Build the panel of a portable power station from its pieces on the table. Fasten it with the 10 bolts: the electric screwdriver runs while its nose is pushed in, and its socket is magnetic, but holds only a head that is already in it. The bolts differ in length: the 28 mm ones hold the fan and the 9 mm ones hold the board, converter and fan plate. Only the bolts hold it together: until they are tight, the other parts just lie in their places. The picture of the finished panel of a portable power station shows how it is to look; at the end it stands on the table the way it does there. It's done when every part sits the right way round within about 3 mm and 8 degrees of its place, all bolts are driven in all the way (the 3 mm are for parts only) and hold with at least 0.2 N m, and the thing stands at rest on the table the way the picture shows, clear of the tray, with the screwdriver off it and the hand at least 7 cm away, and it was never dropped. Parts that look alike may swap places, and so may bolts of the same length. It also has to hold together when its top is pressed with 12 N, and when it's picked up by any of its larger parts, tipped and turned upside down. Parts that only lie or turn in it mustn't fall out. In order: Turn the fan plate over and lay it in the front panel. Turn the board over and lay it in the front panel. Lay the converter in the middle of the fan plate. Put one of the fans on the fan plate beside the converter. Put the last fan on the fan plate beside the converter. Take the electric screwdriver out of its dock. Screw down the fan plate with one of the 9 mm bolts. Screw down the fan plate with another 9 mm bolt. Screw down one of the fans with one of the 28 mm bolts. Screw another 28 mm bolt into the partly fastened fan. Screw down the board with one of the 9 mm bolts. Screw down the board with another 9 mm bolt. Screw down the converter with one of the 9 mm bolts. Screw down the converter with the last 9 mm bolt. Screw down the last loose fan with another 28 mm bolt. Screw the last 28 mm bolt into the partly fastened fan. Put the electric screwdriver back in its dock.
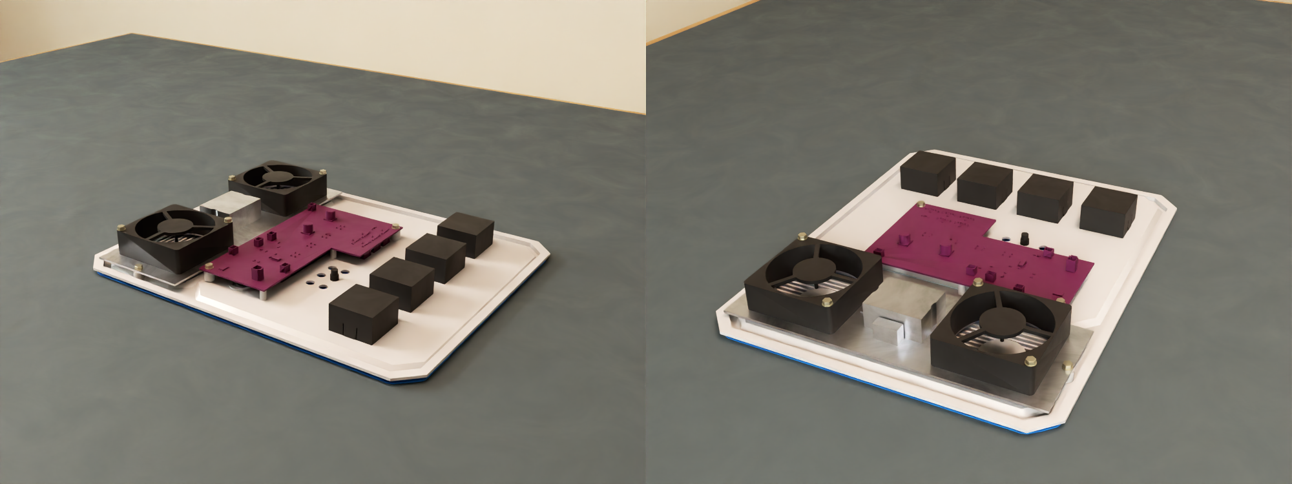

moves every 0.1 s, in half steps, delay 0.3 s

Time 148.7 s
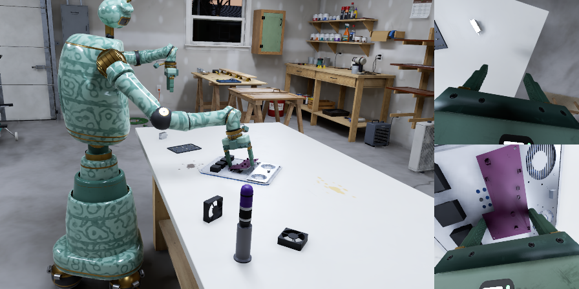C516 R531632619526596493589473462090e449578597 L433577775499600500467500595077e376536817

R493504500501504502500
hold
hold
hold
R494502502499500503500
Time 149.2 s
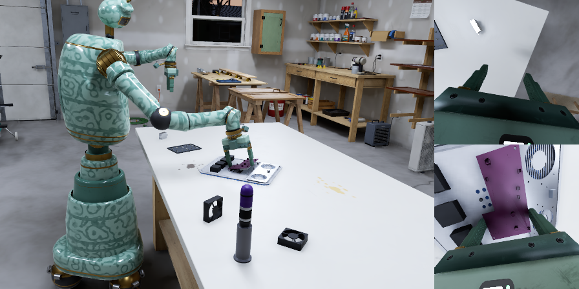C516 R531632619527596493588473462090e449578597 L433577775499600500467500595077e376536817

R494504502
hold
R494504502501500502500
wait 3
R494506502
R494508502501500504500
R494510502502500506500
R494510502502500506500
R496512501503500508500
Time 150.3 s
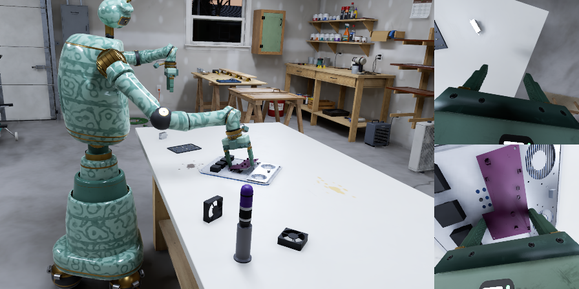C516 R531632619526596493588473462090e449578597 L433577775499600500467500595077e376536817

R496512501503500508500
R496510501502500506500
R496510501502500506500
R496512501502500506500
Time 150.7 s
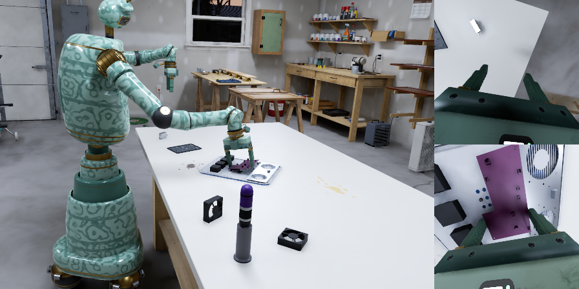C516 R531632619522597495590478461090e450577599 L432577775499600500467500595077e376536817

R496512501500500507500
R496512501500500507500
R496510501503500508500
R496510501503502508500
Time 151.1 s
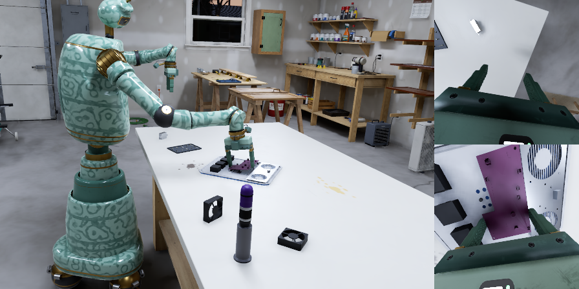C516 R531633619518598497590482461090e451576600 L432577775499600500467500595077e376536817

R496510501500502507500
R496510501500500507500
R497512499502500506500
R497510499502500506500
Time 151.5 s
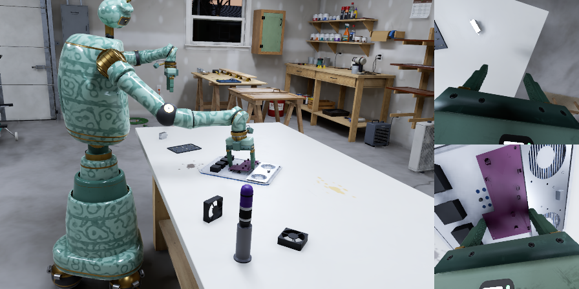C516 R531633619513599499591487461090e453575603 L432577775499600500467500595077e376536817

R497510499502500506500
hold
R497510502498498504500
hold
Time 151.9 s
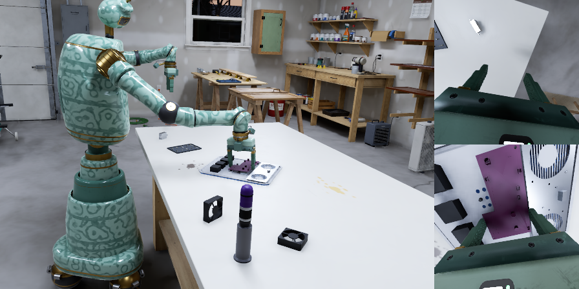C516 R531634619509600501592492461090e455573605 L432577775499600500467500595077e376536817

hold
R497510499500500500500
R497510499501502502500
hold
